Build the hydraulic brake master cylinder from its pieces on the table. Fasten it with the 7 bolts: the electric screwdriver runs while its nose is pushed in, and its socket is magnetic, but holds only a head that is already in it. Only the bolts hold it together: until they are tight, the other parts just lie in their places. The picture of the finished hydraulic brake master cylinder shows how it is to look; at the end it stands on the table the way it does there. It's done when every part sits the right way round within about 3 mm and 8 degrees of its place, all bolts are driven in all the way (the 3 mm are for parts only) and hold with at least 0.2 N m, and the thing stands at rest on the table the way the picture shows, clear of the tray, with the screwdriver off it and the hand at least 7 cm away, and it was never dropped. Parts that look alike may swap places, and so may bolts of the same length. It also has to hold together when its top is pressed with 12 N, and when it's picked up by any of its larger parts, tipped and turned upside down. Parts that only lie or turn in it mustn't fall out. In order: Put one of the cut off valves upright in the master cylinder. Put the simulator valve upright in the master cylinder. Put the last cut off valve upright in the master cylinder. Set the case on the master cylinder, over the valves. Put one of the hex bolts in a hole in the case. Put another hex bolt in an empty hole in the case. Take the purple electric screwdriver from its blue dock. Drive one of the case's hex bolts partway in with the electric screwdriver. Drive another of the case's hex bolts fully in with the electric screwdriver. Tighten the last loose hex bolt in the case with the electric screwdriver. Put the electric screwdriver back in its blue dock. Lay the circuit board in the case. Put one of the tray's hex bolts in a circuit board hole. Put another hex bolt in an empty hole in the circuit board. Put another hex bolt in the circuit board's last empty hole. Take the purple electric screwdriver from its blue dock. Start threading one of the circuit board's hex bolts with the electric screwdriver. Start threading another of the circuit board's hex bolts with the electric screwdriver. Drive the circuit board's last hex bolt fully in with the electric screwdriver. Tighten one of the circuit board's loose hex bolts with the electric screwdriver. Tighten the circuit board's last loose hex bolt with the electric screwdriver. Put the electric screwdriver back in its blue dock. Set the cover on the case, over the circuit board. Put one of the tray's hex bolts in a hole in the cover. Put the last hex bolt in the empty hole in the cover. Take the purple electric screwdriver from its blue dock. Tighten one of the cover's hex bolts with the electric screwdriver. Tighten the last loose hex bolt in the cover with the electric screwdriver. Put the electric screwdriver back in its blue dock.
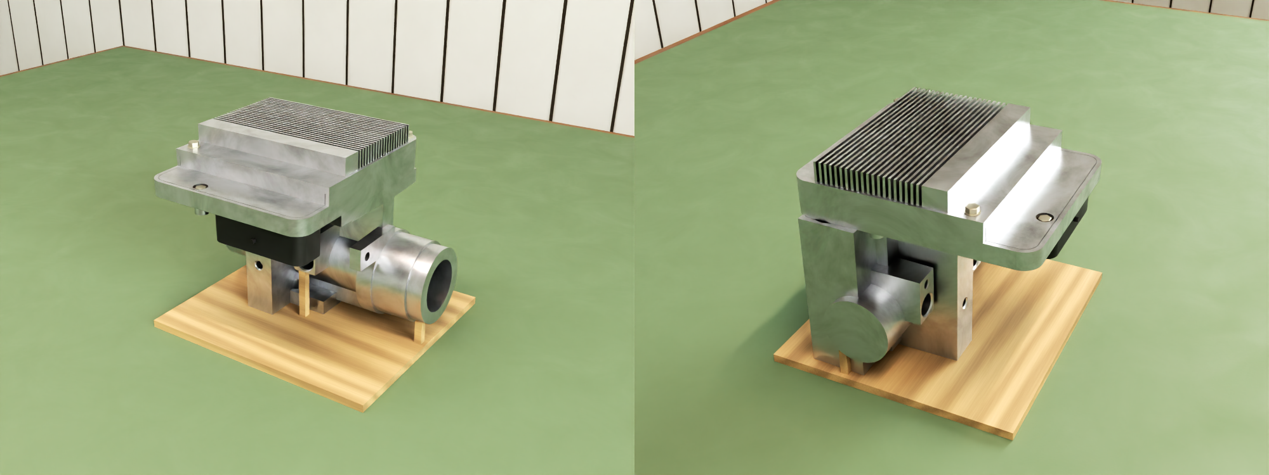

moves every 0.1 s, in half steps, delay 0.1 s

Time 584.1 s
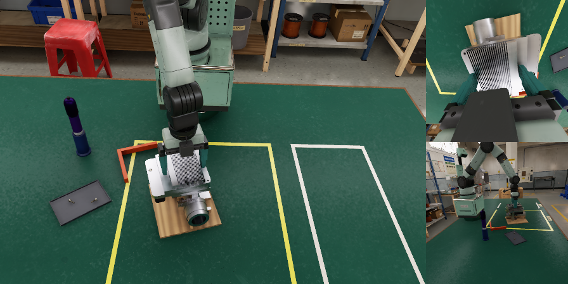C544 R490683412500600501404500472094e471560458

R500470500
R500474500
R500486500
hold
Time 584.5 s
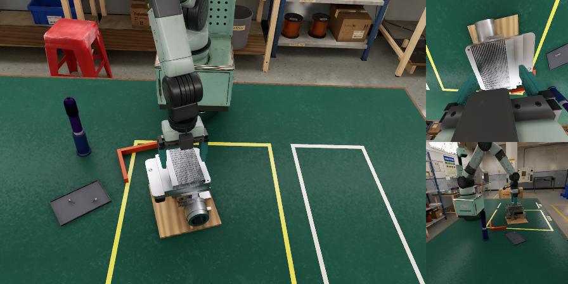C544 R490677412500600501404500472094e471557462

hold
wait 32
R497496501501502498500
R486484498500508496500
R471476496497518492496
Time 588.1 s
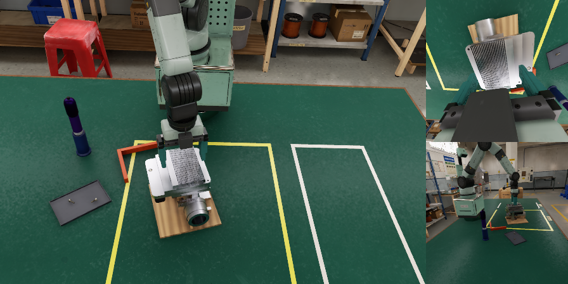C544 R489676413501600501404501473094e470556462

R457480495495534487500
R446490494495546481488
R441494495497554477500
R443498495498554475489
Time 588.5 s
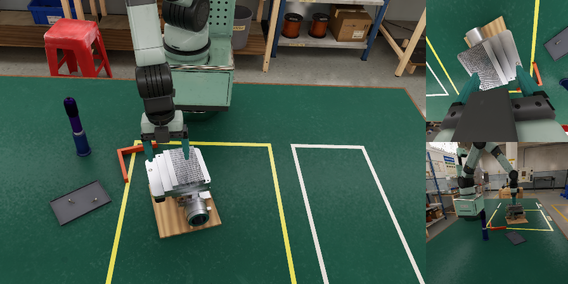C544 R479672411512599496401512501082e462554467

R443502495500554474500
R443504495503554473490
R444508494504552471500
R444510494506552470489
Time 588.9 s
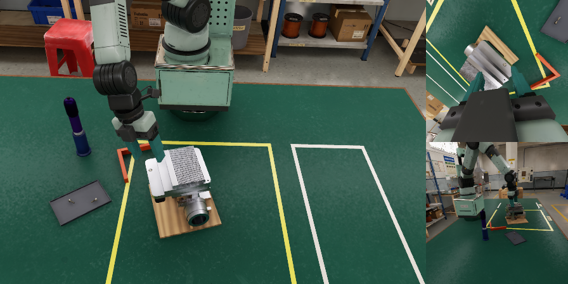C544 R467673410528595488414530540061e448557472

R445510496509550469500
R443510495511550468490
R446512494514548467500e432544521
R446516494514548467492
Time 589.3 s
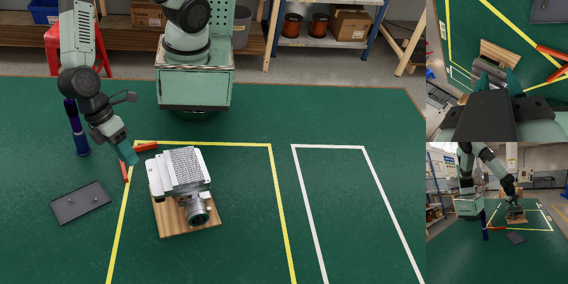C544 R455675409544588481444543571040e434564476

R441516495517546466500
R437518495519546465493
R437520495521544466500
R438522493522542464496
